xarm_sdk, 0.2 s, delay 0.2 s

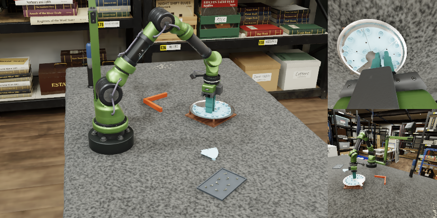R 427 120 809, 1 0 -100, -63 -78 -1, 13. Camera -90 -1337 1534, 19 88 -43, 98 -21 1
arm.set_servo_cartesian([427.5, 120.2, 809.5, -179.7, -0.4, -38.7])
arm.set_gripper_position(118)

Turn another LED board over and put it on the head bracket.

arm.set_servo_cartesian([427.3, 120.5, 809.6, -179.7, -0.4, -38.7])
arm.set_gripper_position(253)
